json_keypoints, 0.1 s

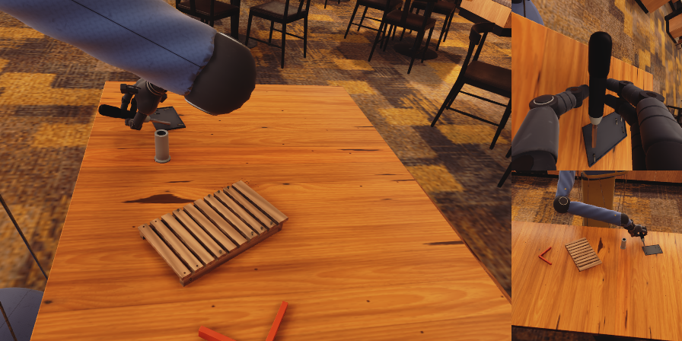R 556 171 72, -27 62 -74, 28 78 55, 23, tips 0 -22 177, 15 23 178, -15 23 178. Base. Camera 274 -962 708, 46 67 -58, 86 -50 10
{"arm": {"points": [588.8, 97.1, 160.3, 550.4, 154.4, 59.9, 562.2, 188.0, 83.6], "thumb": [0.0, -22.3, 176.5], "index": [15.2, 22.9, 177.8], "middle": [-15.2, 23.0, 177.5]}, "base": [0.0, 0.0, 0.000]}

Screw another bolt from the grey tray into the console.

{"arm": {"points": [591.1, 96.6, 161.7, 554.7, 159.9, 65.4, 562.4, 181.7, 80.9], "thumb": [0.0, 0.7, 166.6], "index": [15.2, 4.3, 171.0], "middle": [-15.2, 5.5, 170.9]}}
